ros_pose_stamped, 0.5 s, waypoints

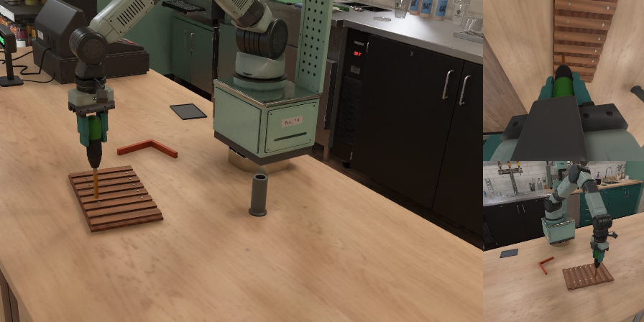R 547 46 195, 0 0 -100, -100 -8 0, 36. Camera 1018 1282 736, -54 -73 -41, -82 57 6
pose: {position: {x: 0.5468, y: 0.0459, z: 0.1949}, orientation: {x: -0.736, y: 0.677, z: -0.001, w: 0.000}}
gripper: {position: 0.0363}

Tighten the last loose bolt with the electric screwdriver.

pose: {position: {x: 0.5460, y: 0.0587, z: 0.1912}, orientation: {x: -0.737, y: 0.676, z: -0.003, w: -0.002}}
gripper: {position: 0.0265}
